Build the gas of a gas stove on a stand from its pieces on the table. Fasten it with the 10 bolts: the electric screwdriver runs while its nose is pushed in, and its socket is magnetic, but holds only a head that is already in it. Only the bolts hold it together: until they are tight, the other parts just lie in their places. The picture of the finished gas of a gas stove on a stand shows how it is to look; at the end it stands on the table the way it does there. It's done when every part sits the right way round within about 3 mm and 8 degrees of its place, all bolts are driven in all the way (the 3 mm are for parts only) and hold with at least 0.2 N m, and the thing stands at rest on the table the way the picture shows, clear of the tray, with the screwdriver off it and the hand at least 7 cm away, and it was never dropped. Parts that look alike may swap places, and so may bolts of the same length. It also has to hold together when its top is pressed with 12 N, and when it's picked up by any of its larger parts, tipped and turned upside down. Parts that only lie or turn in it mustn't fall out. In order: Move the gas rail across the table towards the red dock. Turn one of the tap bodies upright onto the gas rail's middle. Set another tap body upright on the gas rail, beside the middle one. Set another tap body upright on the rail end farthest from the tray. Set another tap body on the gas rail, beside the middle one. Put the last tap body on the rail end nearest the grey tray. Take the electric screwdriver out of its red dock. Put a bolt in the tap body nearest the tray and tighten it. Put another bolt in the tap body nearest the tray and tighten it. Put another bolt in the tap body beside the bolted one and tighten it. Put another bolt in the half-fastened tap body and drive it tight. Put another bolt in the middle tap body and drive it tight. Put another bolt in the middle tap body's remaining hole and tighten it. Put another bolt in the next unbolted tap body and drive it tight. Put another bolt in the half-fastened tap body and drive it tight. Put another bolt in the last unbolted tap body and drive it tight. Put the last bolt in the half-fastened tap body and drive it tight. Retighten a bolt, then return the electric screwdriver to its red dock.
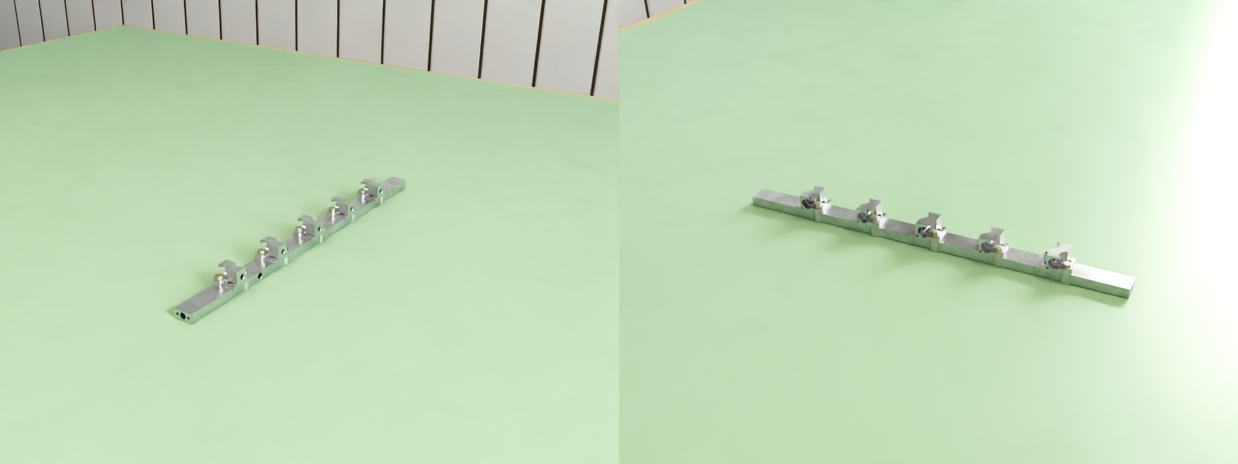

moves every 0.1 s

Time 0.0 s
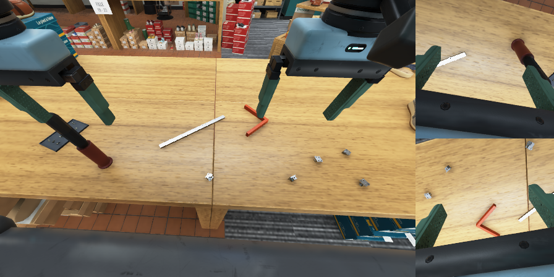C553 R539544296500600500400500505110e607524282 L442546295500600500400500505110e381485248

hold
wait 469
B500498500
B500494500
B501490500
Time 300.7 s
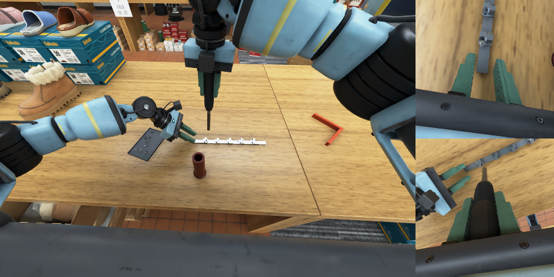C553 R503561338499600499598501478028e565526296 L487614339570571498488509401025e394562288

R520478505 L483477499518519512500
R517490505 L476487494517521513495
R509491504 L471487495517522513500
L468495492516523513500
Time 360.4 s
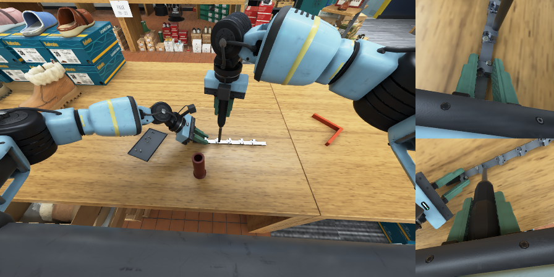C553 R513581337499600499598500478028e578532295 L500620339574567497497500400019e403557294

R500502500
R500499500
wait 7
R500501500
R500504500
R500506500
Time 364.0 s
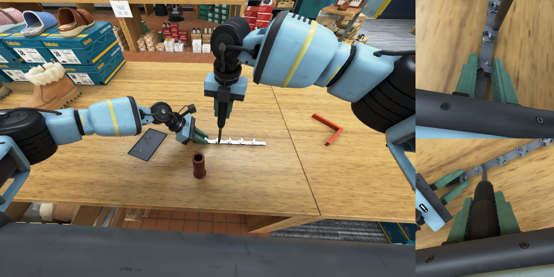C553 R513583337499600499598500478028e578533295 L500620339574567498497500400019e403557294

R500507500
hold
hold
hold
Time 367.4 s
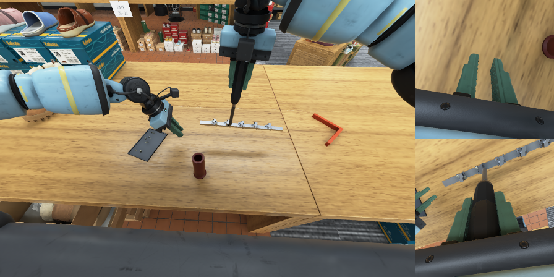C553 R522557339499600499598501478028e581520292 L472607338546589499511493401018e393533290

L448500499498494515497
L449500500498494515500
L450501501499494515496
L449504500499494516500e493488492
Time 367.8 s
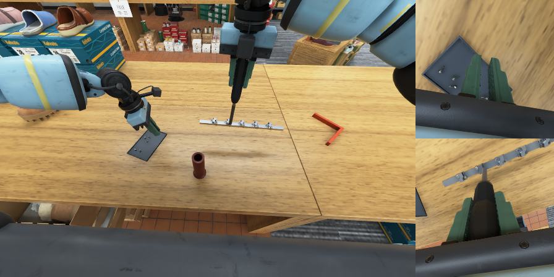C553 R522556338499600499598501478028e581519292 L449606338525597499522494403011e387526285

L454509498499494517500e494496495
Re500499500 L466519498499494516500e498509501
L480526500500494513500
L491524499500497508500
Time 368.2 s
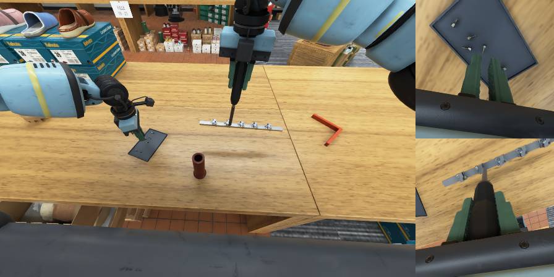C553 R522558339499600499598501478028e581521293 L434615337502600499532498405011e386529285

L499511500501499503503
L500506498
L500501499500500500495
hold
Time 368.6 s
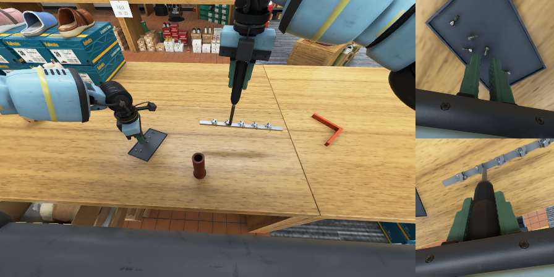C553 R522557339499600499598501478028e581521293 L433618337500600500533500405008e387530286

hold
hold
L500500500
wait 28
L501504500
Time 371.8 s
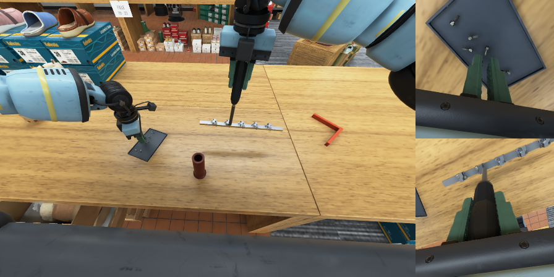C553 R522557339499600499598501478028e581521292 L433618337500600500533500405008e387530286

L503510501
L503512501
L501509500
L500504500
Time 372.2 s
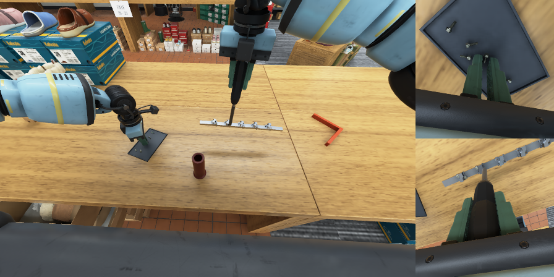C553 R522557339499600499598501478028e581521292 L434623337500600500533500405008e388532287

hold
L500501500
L500500500500500500492
L500500500
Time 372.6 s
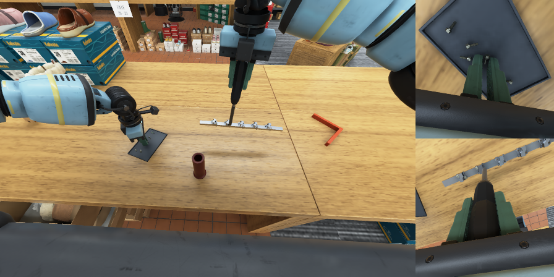C553 R522557339499600499598501478028e581521292 L434623337500600500533500405002e388532287

hold
hold
hold
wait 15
L500493500
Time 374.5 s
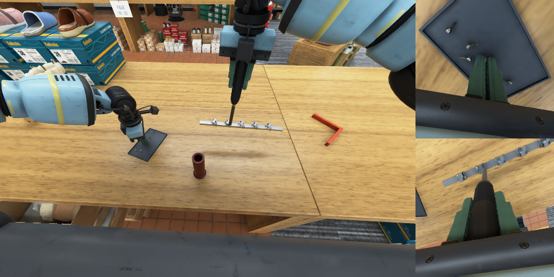C553 R522557339499600499598501478028e581521292 L434623337500600500533500405002e388532287

L501484500500500498500
L505472500500502491500
L511464499501504483500
L526467499501505476500
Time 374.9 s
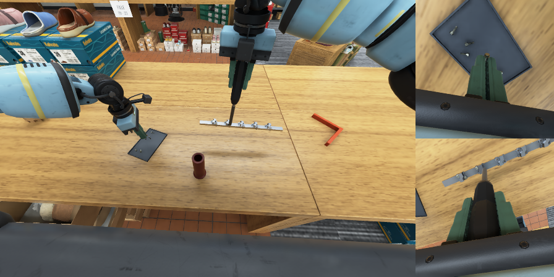C553 R522557339499600499598501478028e581521293 L438610337518598501529495404002e383530282

L542478500502505473500
L552488501502505474500e499514501
L555494502503505475500
L555497501503505476500
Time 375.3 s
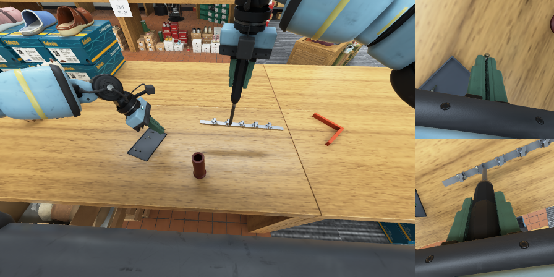C553 R522556338499600499598501478028e581520292 L460604337553585501518490402002e381535281

L555498500504504477500
L556500500504503477500
L557500500504503477500e515531509
L556499500504503477500
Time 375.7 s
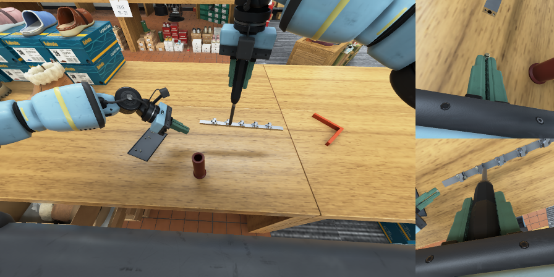C553 R522556339499600499598501478028e581520292 L485604338578562501509491401002e386548285

L555498501504502477500
L554499501505502477500
L553498501505502477500
L551497501505501478500
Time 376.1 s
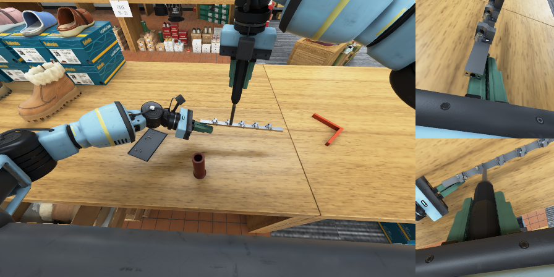C553 R522556339500600499597500478028e581520292 L508603338595533501503496400002e397567288

L549495501505500480500
L541495500503500485500
L528498500502501492500
L519498498
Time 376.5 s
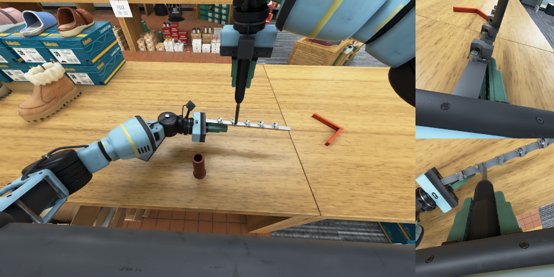C553 R524556339507600498597493477028e579519292 L520602340599513503503499400002e410583286

hold
hold
hold
hold
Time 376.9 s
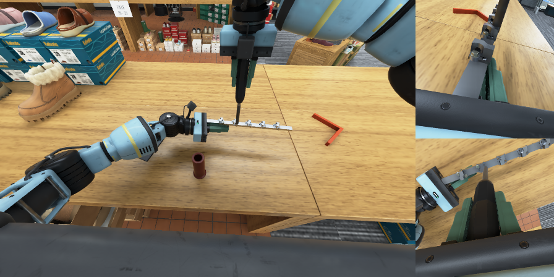C553 R524556339507600498597493477028e579519292 L521602340599513503503499400002e411583286

hold
hold
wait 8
L509498496500501502500
hold
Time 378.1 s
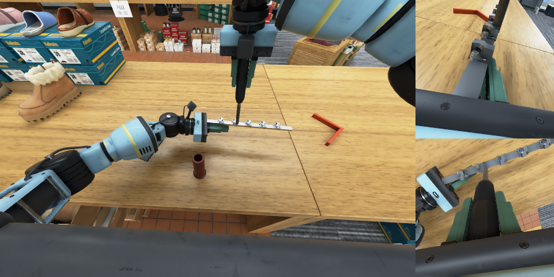C553 R524556339507600498597493477029e579519292 L521602340599512503503499400002e411584286

hold
hold
hold
hold
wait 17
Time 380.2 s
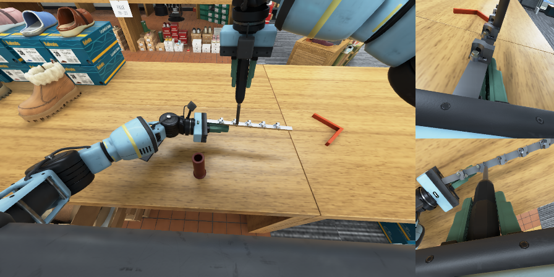C553 R524556339507600498597493477029e579519292 L521602340599512503504499400002e411584286

hold
hold
hold
hold
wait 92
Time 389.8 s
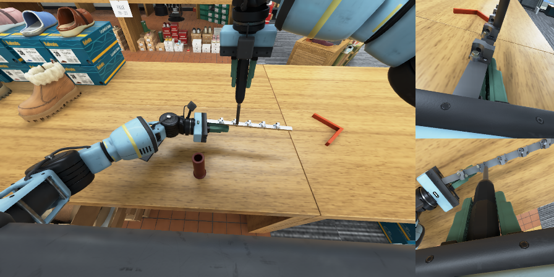C553 R524556339507600498597493477029e579519292 L521602340599512503503499400002e411584286

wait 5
L508498496
L507498496
L506498496
R492501500501499508500 L506498496
R492501500 L505498497
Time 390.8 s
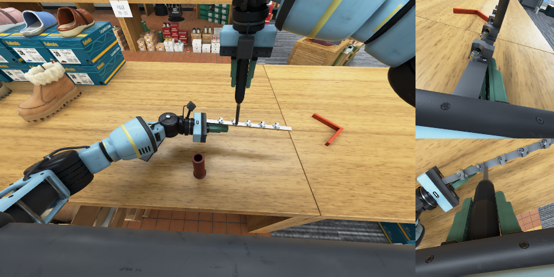C553 R524556339506600498597494478029e579519292 L520602340599513503503499400002e410583285

L505498497
L505498497
L505498497
hold
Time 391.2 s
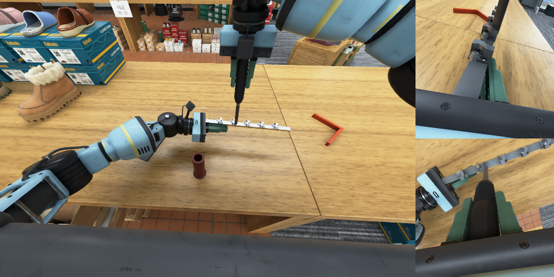C553 R523556339505600498597495478029e579519292 L520602340599513503503499400002e410583285

hold
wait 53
L506499497
L505499497
L505500497
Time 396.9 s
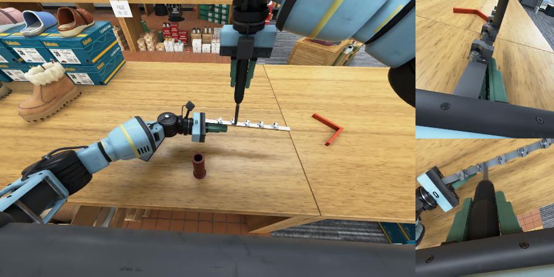C553 R523556339505600498597495478029e579519292 L519602340599513503503499400002e409583285

L505500497
L504500497
L504500497
hold
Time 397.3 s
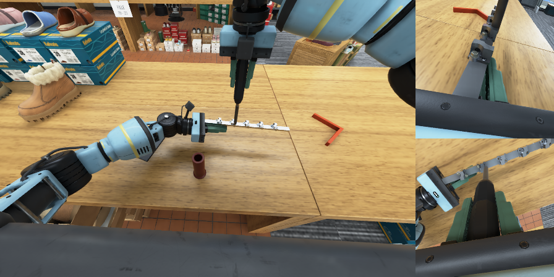C553 R523556339504600498597495478029e579519292 L519602339599513503503499400002e409583285

L505500497
hold
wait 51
L505500498
hold
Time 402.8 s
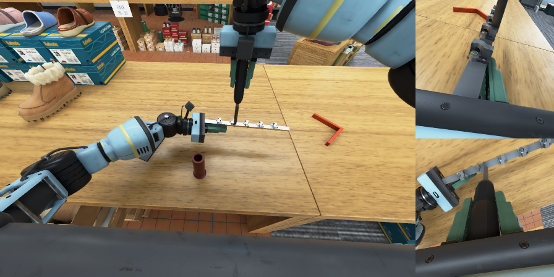C553 R523556339504600499597496478029e579519292 L519603339599513503503500400002e409583285

hold
R494500500 L504501497
R494501500 L504502497500501502500
R494502500501499506500 L503503497
R494503500 L502503498500501502500e500494503
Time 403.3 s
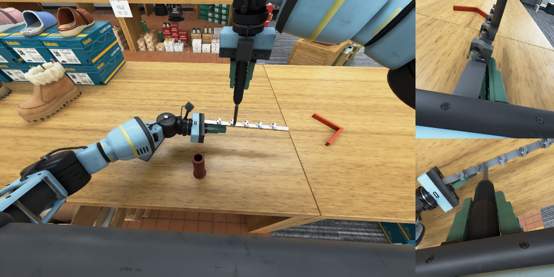C553 R523557339504600499598496478029e580520293 L518604339599514503503500400002e409583285

R494503500500500507500 L502503498
R493503500 L502504498500501502500
R493504500 L502505497500501503500
R493504499501499506500 L501505497
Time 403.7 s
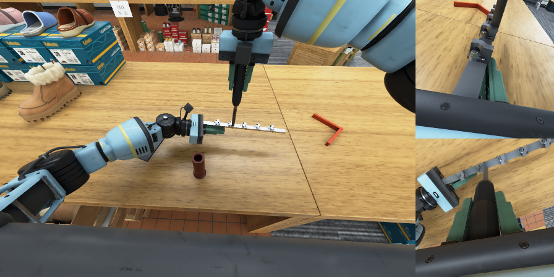C553 R522559339502600498597498478029e580521293 L517605339599516503503499400002e408582285

R493504499501499507500 L501505497
R493504500 L501506497500501502500
R492504500500500506500 L501506498500501503500
R492504500501500507500 L501506498
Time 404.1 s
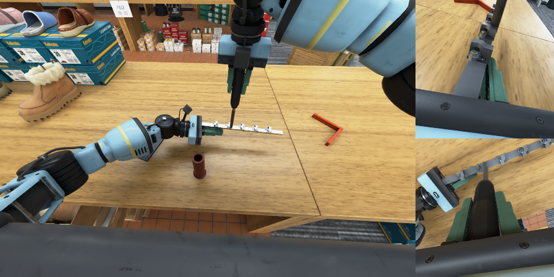C553 R522561339500600499597499478029e581522293 L515608340598517503503500400002e408583285

R492505500 L501506498500501503500
R492505500500499507500 L501506497
R492505500 L500506498
R492504499501500507500 L500507499501500503500
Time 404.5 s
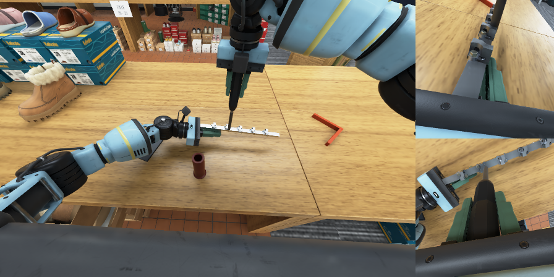C553 R521564339499600499597501478029e581524293 L514610340598519503503500400002e407583284

R492504499501500507500 L501506499
R493504500500499507500 L501505498500501502500
R492505500500499507500 L501506498500501502500
R493505500 L501505498500501503500
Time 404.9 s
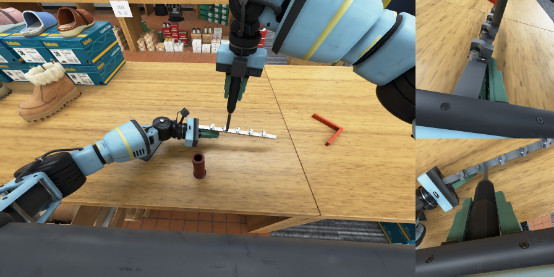C553 R520567339497600499597503478029e582526293 L512613340598521503503500400002e406583284

R493504499501500507500 L502505497
R493503500 L502504497500501502500
R493503500 L502504497500501502500
R493503500500499507500 L502504497500501502500
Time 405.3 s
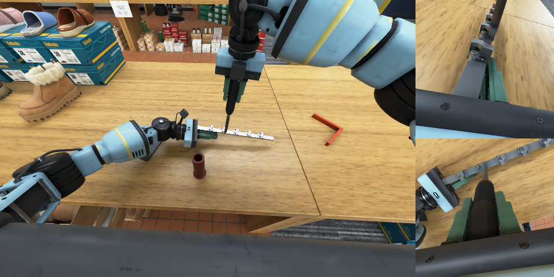C553 R519569339495600499597504478029e582527293 L510614340597522503503500400002e406583284

R493503500 L502505498500501502500
R493502500 L503504498500501502500
L503503497
R494500500 L503502497500501502500
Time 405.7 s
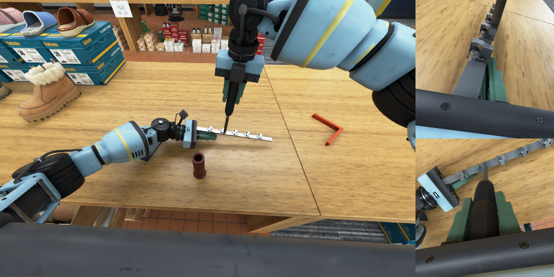C553 R519570339494600499597505478029e582528294 L510616340597523503503500400002e405583283

R494500500501500506500
L504501498
hold
hold
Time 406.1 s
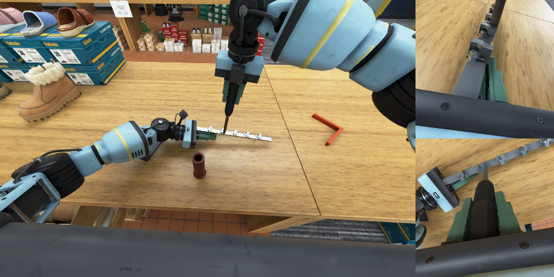C553 R519570339494600499597506478029e583528294 L509616340597524503503501400002e405583283

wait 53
L503500497
hold
L502500498
L502500498
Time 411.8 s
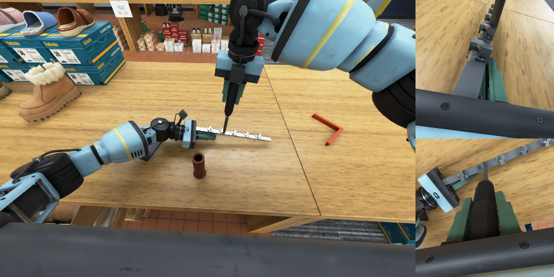C553 R519570339493600499597506478029e583528294 L509616340597524503503500400002e405583283

L502499498
R495498499 L502499498
L501499498
hold
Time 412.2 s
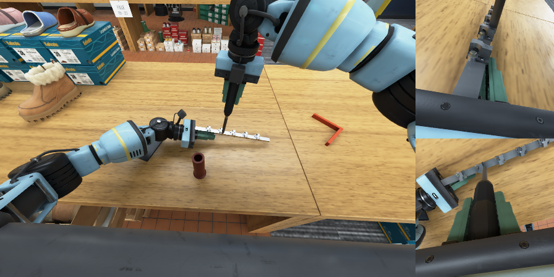C553 R518570339493600499597506478028e583529294 L508615340597524503503501400002e404583283

L502500498
L502500498
L501499498
L501499498
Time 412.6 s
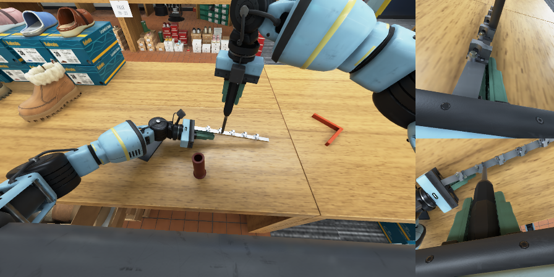C553 R518570339492600499597508478028e583529293 L507615340597524503503501400002e403582283

L500499498
L500500499
L500500499
L500500499
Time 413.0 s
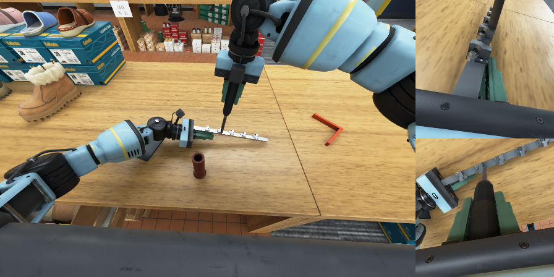C553 R518570339491600500597509478028e583529293 L506614340597524502502501400002e403582283

L499499499
L498500499
L498500500
L498501500
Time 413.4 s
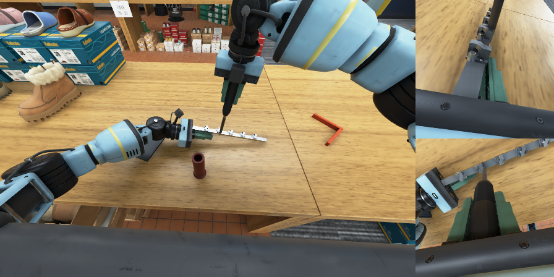C553 R517570339490599500597510478028e584529293 L505614340597524502502501400002e402582283

L498500500
L498500500
L498500500
L498500500
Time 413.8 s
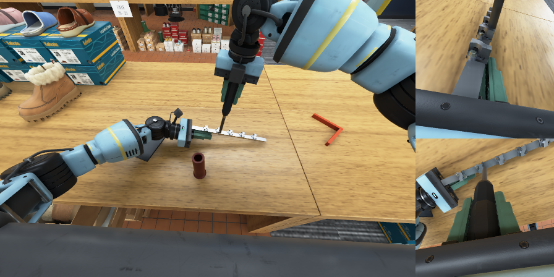C553 R517570339489599500597511478028e584529293 L505614340597525502502501400002e402582283

hold
L499500499
hold
L500500500
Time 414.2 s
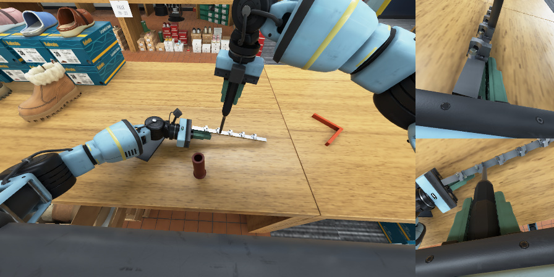C553 R517570339489599500597511478028e584529293 L504614340597525502502500400002e401582282

hold
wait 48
L498499500
L497499500
L494500500
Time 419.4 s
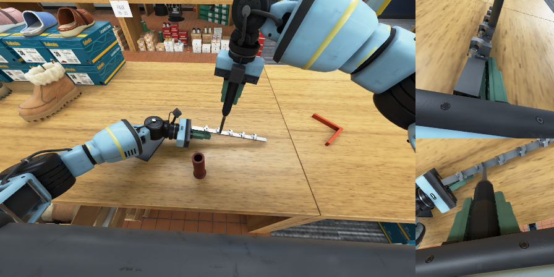C553 R517570339489599500597511478028e584529293 L504614340597525502502500400002e401582282

L492500500
L490500500
L488500500
L486500500
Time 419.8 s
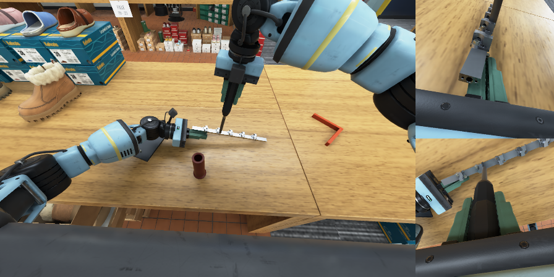C553 R517570339489599500597511478028e584529293 L499614340597525502502501400002e398581281

L485500501
L484499501
L484499501
L483498500
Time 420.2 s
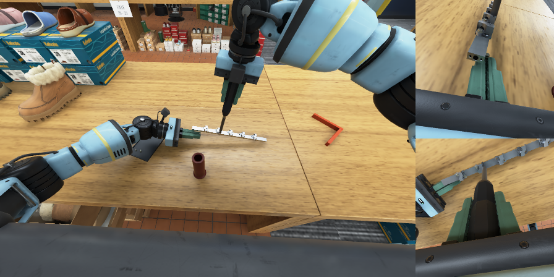C553 R517570339489599500597511478028e584529293 L492614340597525502502500400002e395581279

L483498500
L484498500e491494497
L485498502
L486498502
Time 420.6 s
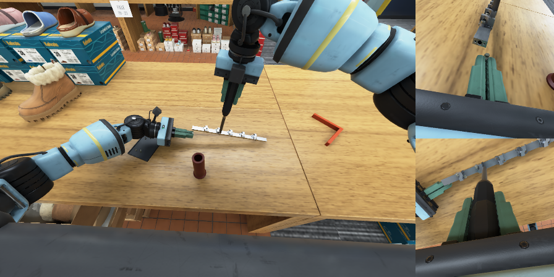C553 R517570339489599500597511478028e584529293 L485613341597525502502501400002e391579277

L487498501
L489498500
L491498500
L494499500
